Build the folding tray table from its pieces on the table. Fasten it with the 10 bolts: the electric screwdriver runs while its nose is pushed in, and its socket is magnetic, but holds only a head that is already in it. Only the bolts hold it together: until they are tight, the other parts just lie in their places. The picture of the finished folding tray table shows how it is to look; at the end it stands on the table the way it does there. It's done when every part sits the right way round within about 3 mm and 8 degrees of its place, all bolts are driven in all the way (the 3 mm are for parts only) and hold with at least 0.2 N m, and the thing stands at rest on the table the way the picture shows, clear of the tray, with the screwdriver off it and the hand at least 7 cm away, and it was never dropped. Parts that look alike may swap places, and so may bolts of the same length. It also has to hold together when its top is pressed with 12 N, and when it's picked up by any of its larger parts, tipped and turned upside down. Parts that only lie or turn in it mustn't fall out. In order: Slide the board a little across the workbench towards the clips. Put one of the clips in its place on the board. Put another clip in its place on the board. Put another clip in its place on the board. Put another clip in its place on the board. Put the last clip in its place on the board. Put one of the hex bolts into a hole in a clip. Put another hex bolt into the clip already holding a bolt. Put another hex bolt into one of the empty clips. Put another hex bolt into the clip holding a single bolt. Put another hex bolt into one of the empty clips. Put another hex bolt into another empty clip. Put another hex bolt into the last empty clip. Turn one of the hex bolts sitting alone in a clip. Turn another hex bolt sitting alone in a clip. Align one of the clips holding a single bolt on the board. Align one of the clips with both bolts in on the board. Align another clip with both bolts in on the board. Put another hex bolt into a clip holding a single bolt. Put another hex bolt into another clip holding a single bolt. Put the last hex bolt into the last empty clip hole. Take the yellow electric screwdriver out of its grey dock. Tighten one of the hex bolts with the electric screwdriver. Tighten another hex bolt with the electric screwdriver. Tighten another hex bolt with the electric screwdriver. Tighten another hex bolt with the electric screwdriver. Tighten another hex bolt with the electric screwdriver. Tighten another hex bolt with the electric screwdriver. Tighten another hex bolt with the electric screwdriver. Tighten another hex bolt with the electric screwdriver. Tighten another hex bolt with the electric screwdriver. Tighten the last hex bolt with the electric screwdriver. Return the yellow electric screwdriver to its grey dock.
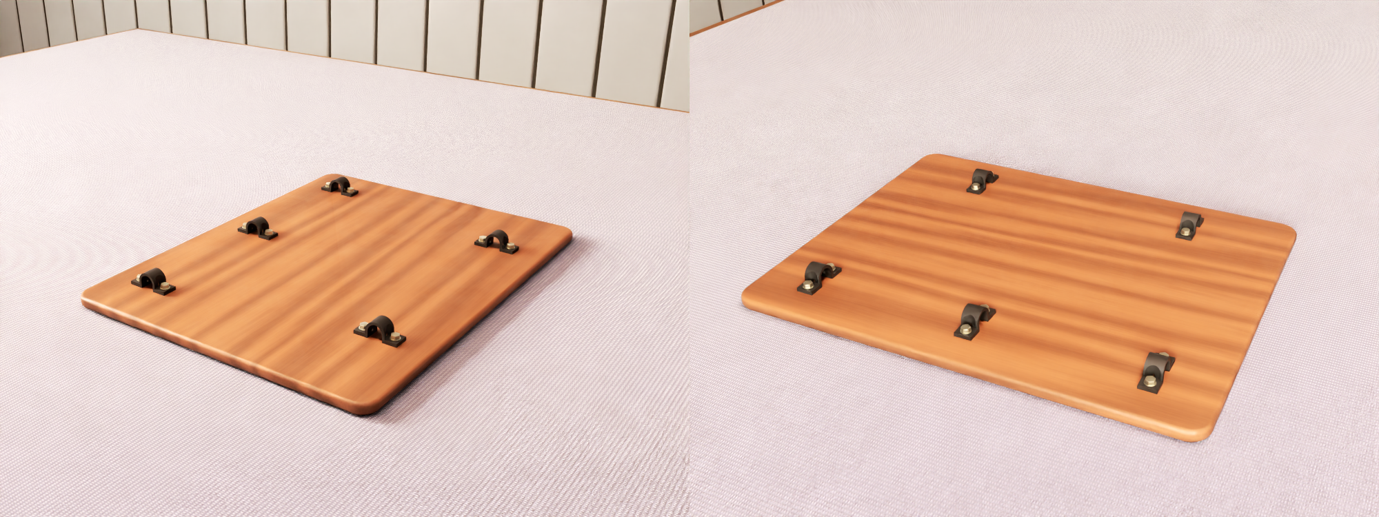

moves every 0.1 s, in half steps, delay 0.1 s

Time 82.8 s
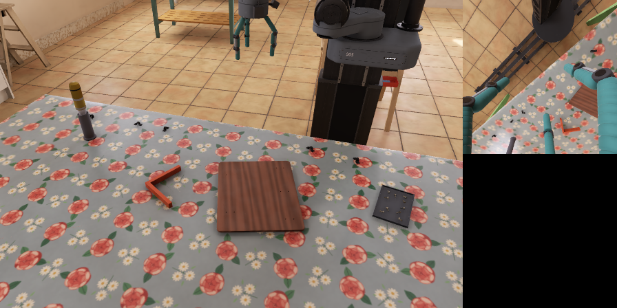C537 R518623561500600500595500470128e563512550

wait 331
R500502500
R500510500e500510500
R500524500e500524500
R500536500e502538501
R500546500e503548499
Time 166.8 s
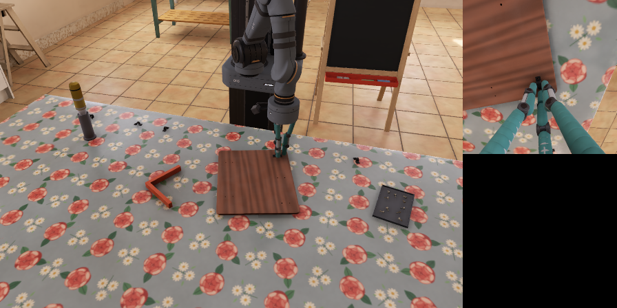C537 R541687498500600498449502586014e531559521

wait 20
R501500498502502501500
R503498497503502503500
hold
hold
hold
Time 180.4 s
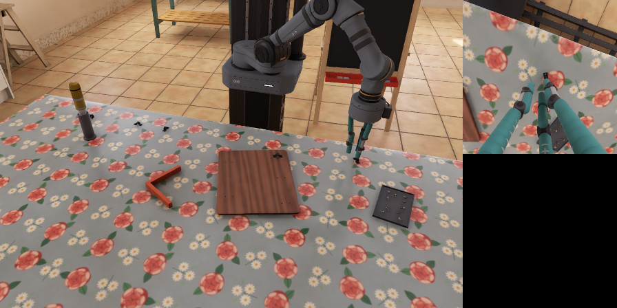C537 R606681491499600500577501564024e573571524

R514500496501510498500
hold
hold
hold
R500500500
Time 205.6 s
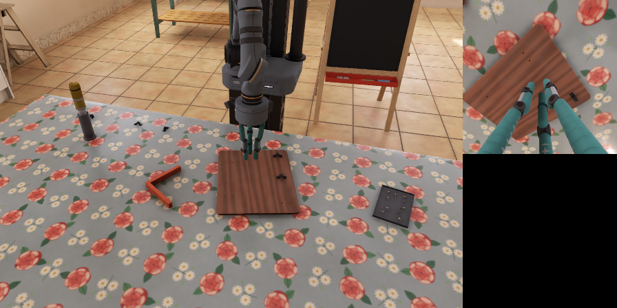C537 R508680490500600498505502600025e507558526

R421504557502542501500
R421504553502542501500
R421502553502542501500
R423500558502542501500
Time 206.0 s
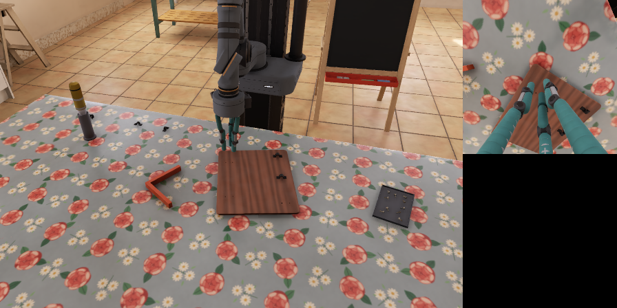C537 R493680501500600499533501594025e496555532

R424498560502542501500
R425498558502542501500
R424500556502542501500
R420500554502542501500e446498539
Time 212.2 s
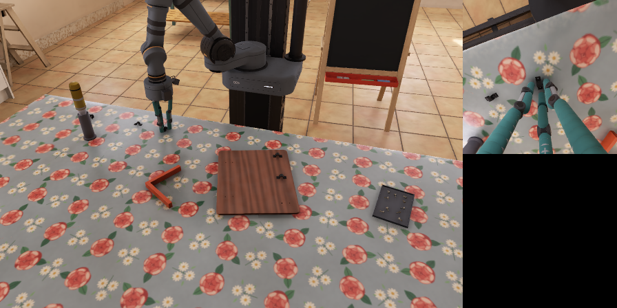C537 R433689544499600500599501512025e453560554

hold
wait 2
R500500500500500500487
hold
hold
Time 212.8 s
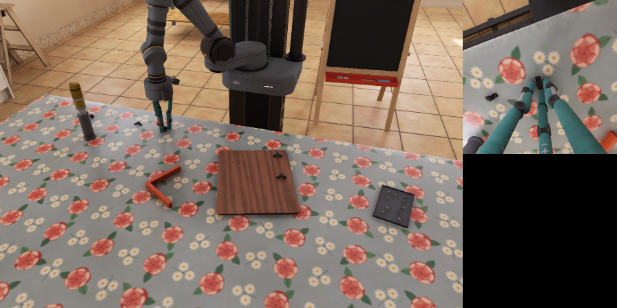C537 R433689544499600500599501512015e453560554

hold
hold
hold
R500500500500500500496
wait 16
R500492500
R500480500
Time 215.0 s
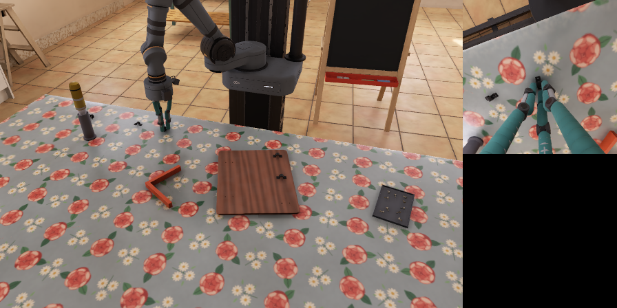C537 R433688544499600500599501512014e454560555

R509464492500504500500
R523452480500512500500
R543456463500522500500
R557476447501532498500
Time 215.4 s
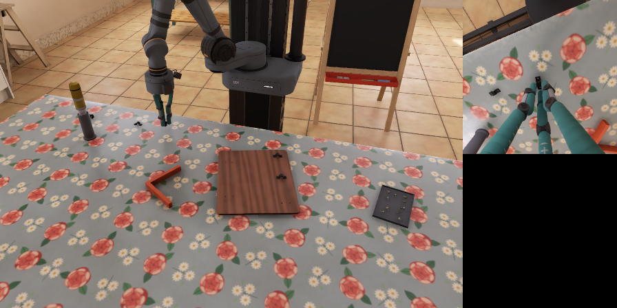C537 R437680540499600499600501503014e465555556

R566492437501538498500
R569498434501540498500
R572498432500540500500
R574498433498542499500
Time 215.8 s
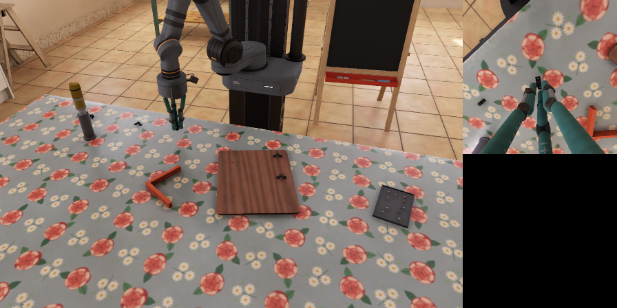C537 R452678526499600500597501474014e476554546

R572498432498542499500
R567496433499540497500
R567496433501540498500
R571496434500540500500
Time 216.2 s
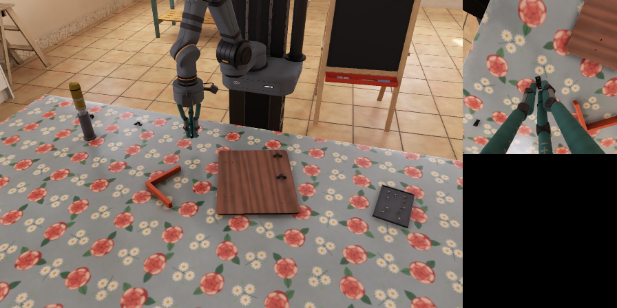C537 R469678509499600501582501443014e488555538

R573498435498540499500
R573498435498542499500
R570502436498540499500
R567506439498536499500
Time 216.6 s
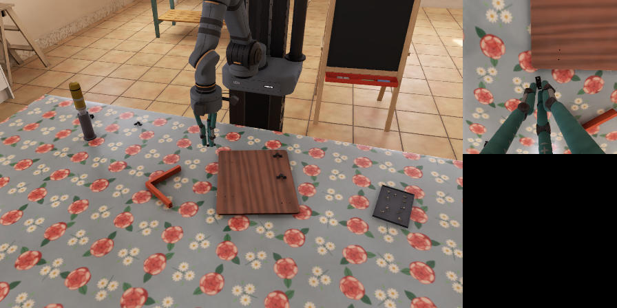C537 R483677497499600501564501423014e499557529

R555514452498528499500
R538524466498520499500
R521528481498512499500
R508526494
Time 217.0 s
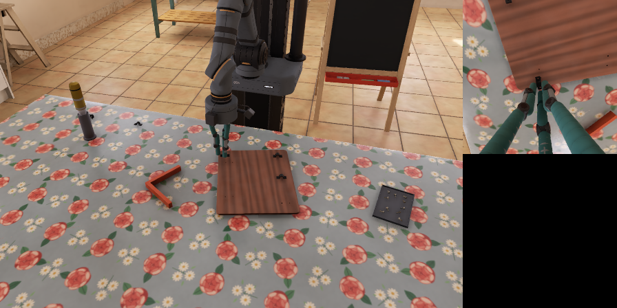C537 R492683489499600501551501414014e504560522

R502516501
hold
hold
R500500500
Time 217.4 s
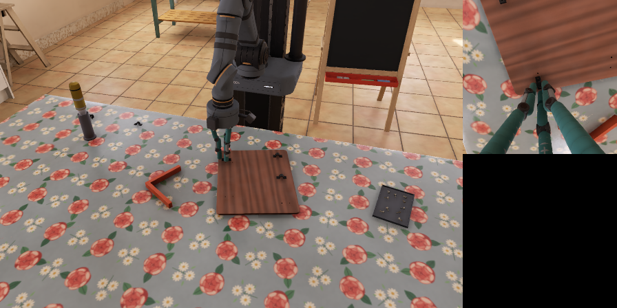C537 R493684490499600500551500414014e504561520

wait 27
R502502501
R507508498
R513514498499500497500
R513512498
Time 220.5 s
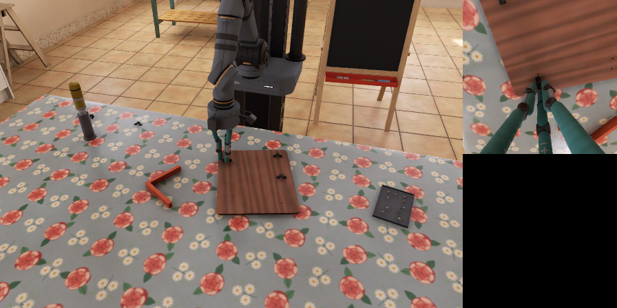C537 R494686489500600500551500414014e504562519

hold
hold
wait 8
R500502500
R500504500
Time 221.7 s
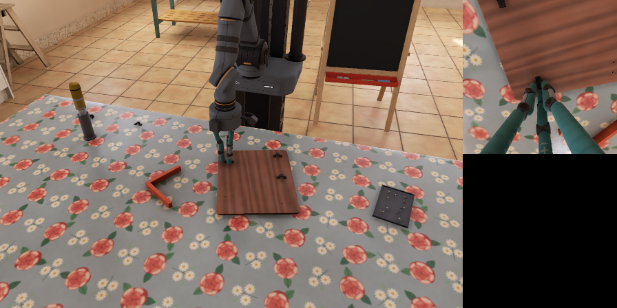C537 R495686489500600500551499414014e504562519

hold
hold
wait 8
R500500500500500500515
R500500500500500500510
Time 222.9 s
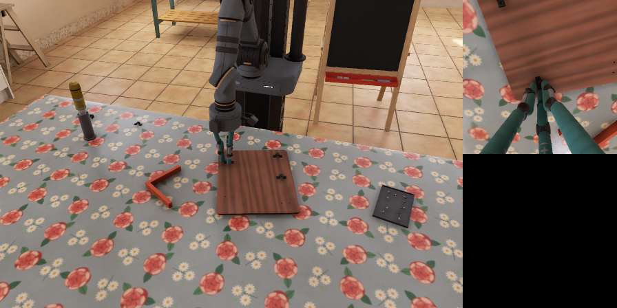C537 R495687489500600500551499414016e504562518

hold
hold
hold
hold
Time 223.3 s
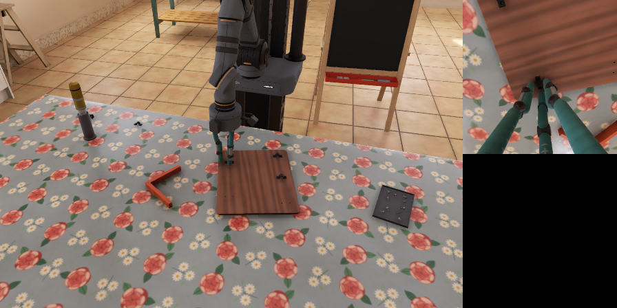C537 R495687489500600500551499414024e504562518

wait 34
R500498500
R500488500
R496474501
R476466516500502500500
R452466531
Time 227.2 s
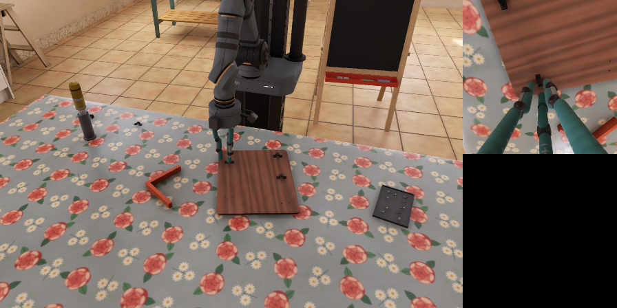C537 R491681491500600499550499413024e504560523

R433478546500504500500
R424492554502506501500
R422500555502506501500
R419502556
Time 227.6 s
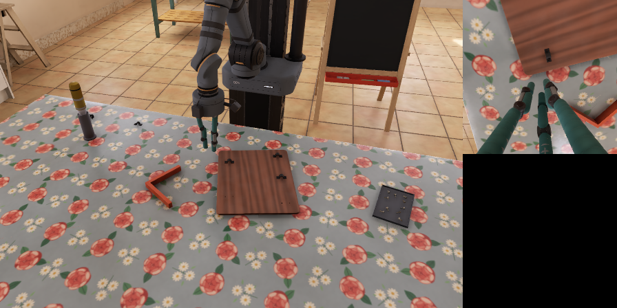C537 R475679502500600499547499412024e494557531

R419502558500504500500
R416502560502506501500
R418506560502506501500
R420506561502506501500
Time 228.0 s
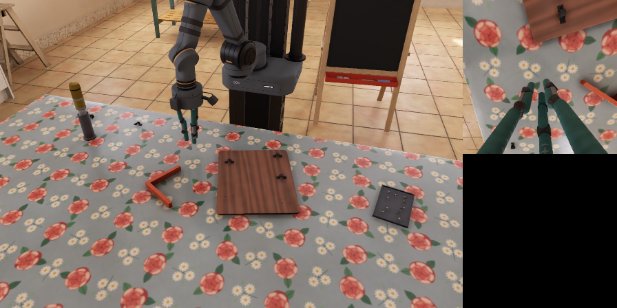C537 R459680514501600500544500410024e482557537

R418504562
R414502559499504502500
R414500559499506502500
R416500560502506501500
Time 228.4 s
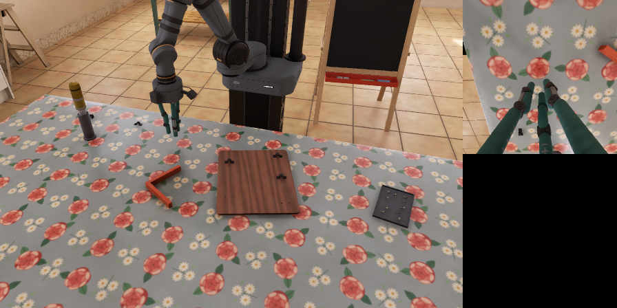C537 R441680527500600499541499409024e469558545

R416502560502506501500
R414504559
R418502562499504502500
R422500561499506502500
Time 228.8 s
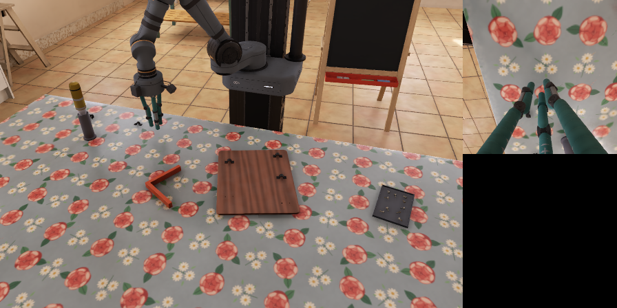C537 R423681540501600500538500407024e456560553

R423500559501506503500
R424502556502506501500
R432500548
R446500539499502502500
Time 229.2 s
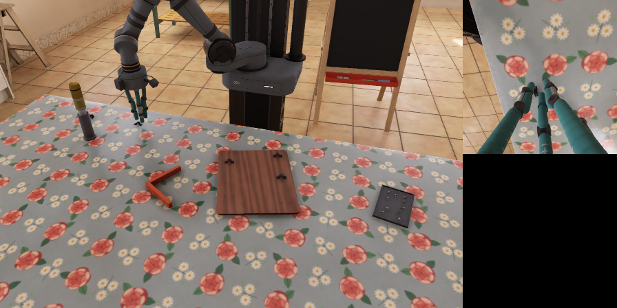C537 R405681553501600500534500406024e445564561

R462500528499502502500
R475502519
R486502510
hold
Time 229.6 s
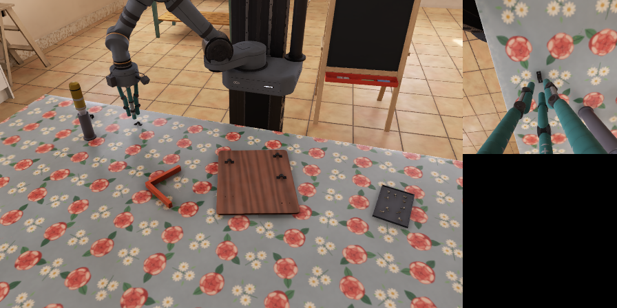C537 R401681556501600500533500406024e441566564

hold
hold
hold
hold
hold
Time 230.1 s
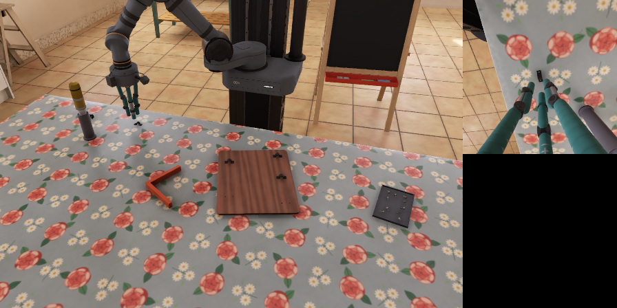C537 R401681556500600500533500406024e442566564

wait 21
R501510498500502500500
R506532495
R508548494498502499500
R508536496
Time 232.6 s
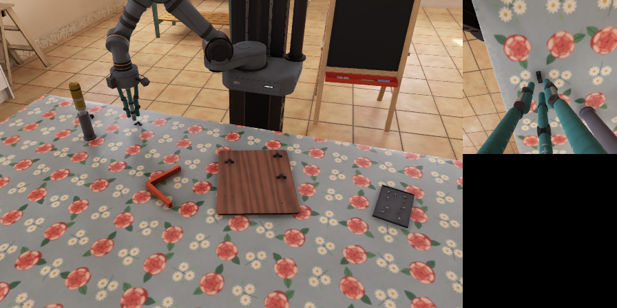C537 R402687555501600500532499405024e439568563

R503514499
hold
hold
hold
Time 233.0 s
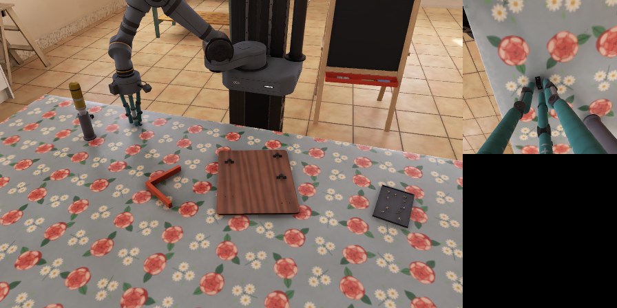C537 R402689555500600499532499405024e438569563

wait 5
R500500500500500500487
hold
hold
hold
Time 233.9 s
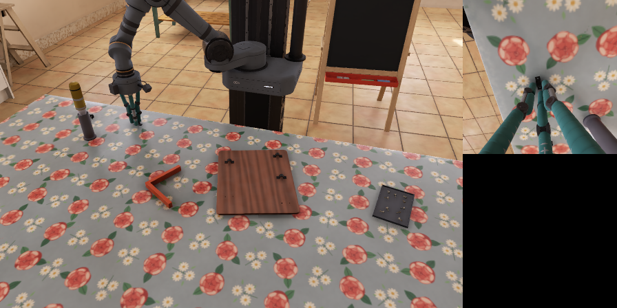C537 R402689555500600499532499405015e438569563

hold
hold
R500500500500500500496
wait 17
R500494500
R503482499
R509468492
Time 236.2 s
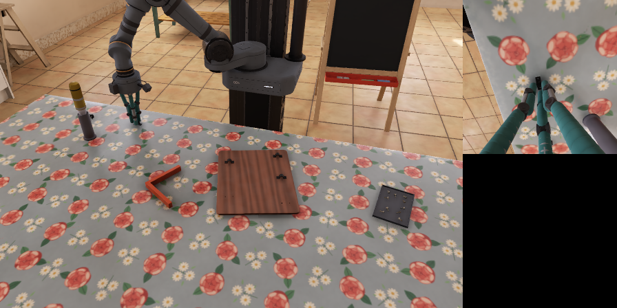C537 R402687555500600499531499405014e439568563

R522456476
R537458455500498500500
R550472434500496500500
R558488424501496498500
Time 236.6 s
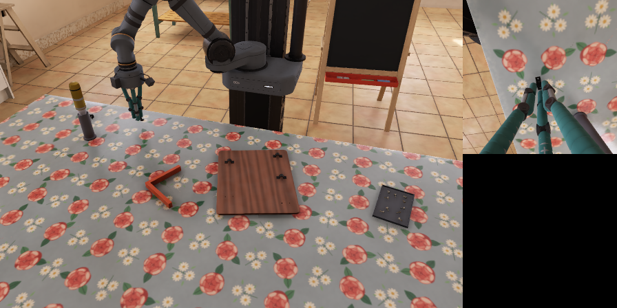C537 R411679544500600499533499406014e449563559

R560496422503496499500
R564500424501494498500
R564498422
R566496424500496500500
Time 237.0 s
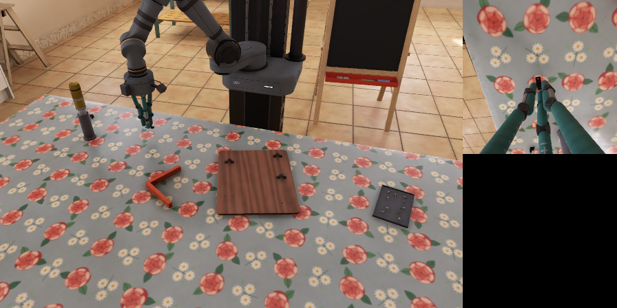C537 R425678528500600500536500407014e458561548

R568496425500494500500
R570498425
R568498423498496499500
R564498422498494499500
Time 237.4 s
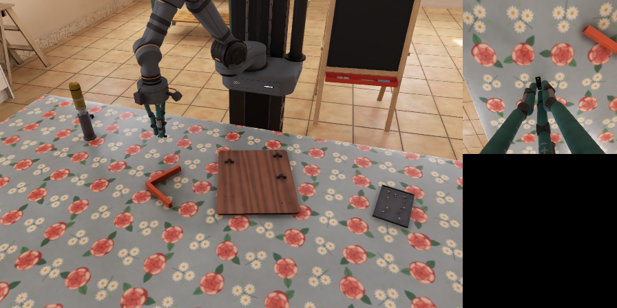C537 R438678513500600500539500408014e469560538

R561496421500494500500
R561496421500496500500
R563496421500496500500
R566498422498494499500
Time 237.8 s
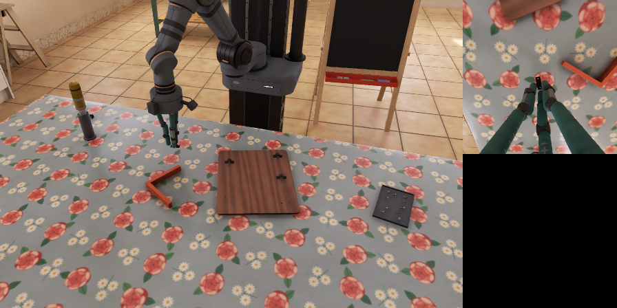C537 R452677496500600500542500409014e478562529

R567496420498494499500
R565496420
R561498419500496500500
R562500417500494500500
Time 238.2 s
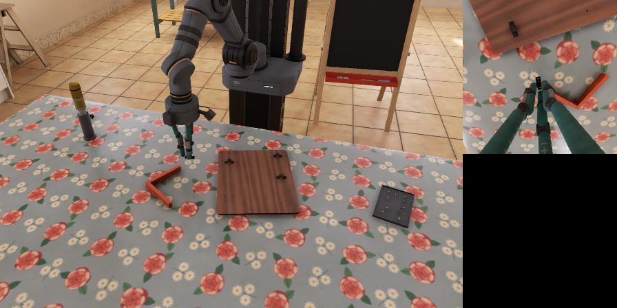C537 R468676477500600501546501411014e487565519

R564500417498494499500
R564498422498496499500
R564498422498496499500
R563502426498496499500
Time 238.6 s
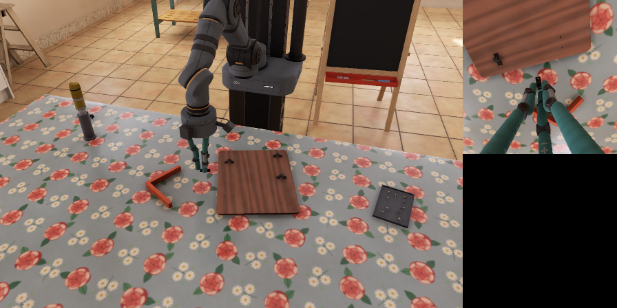C537 R480676462500600501548501412014e495571509

R560504431498496499500
R552512443498496499500
R540524458
R523532474498498499500
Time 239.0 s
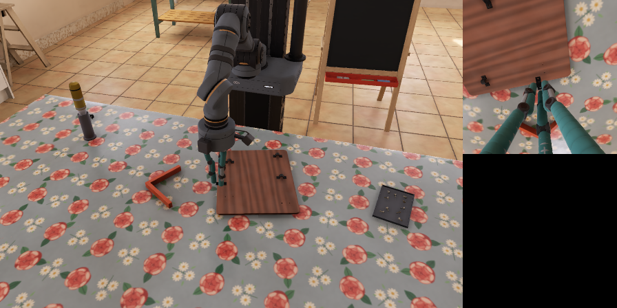C537 R491679449500600501551501414014e502579501

R509530486
R502522494
hold
hold
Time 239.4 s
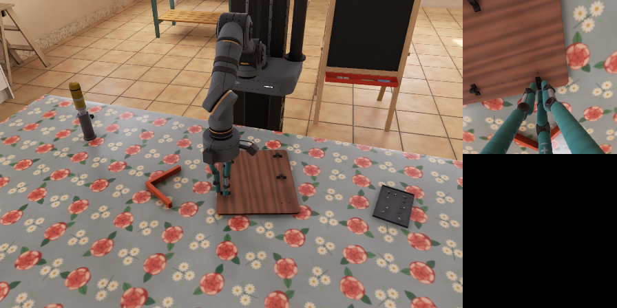C537 R493684447500600500551500414014e502582498

hold
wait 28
R503502499
R509508499
R518516497502500501500
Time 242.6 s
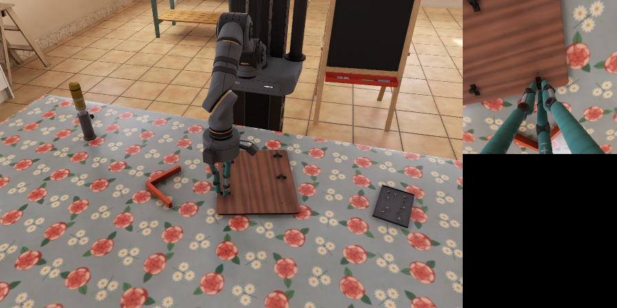C537 R493684447500600500551500414014e502582498

R516514497
R507506498
hold
hold
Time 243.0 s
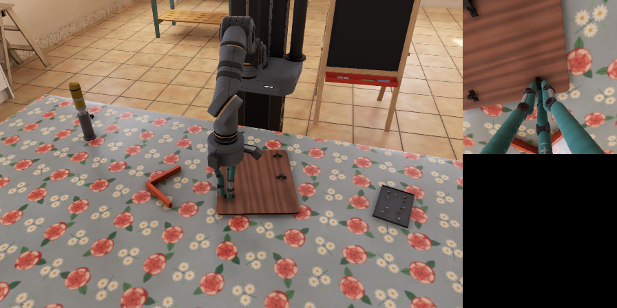C537 R495686447500600501551501414014e504584497

hold
R500500500
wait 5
R500502500
R500504500
